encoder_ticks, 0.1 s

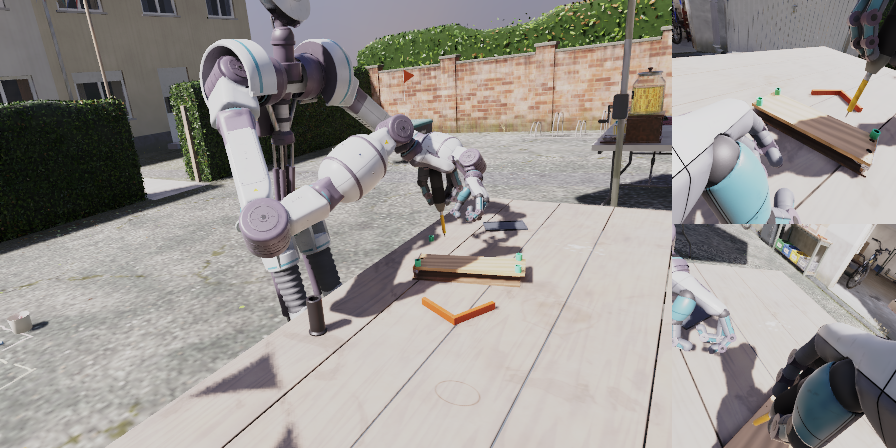R joints 44 28 -57 126 33 -80 40, 482 94 990, -6 13 -99, 81 58 2, 22, tips 22 37 153, 34 77 154, 8 81 153. L joints 1 58 -15 104 102 -49 -16, 461 305 854, -28 -57 -78, -90 44 0, 15, tips 24 -33 133, 26 -83 135, 8 -54 93. Torso joints 567. Base. Camera 1056 -1065 1352, -61 73 -31, 78 61 -11
2546,2362,1396,3477,2421,1135,2498,22,22,37,153,34,77,154,8,81,153,2059,2711,1879,3226,3207,1487,1870,15,24,-33,133,26,-83,135,8,-54,93,567,0,0,2048

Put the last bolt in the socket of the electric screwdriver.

2557,2399,1394,3496,2474,1140,2438,7,23,61,145,32,69,151,8,62,144,2052,2738,1871,3260,3178,1468,1823,16,24,-32,133,26,-83,135,8,-54,93,567,0,0,2048
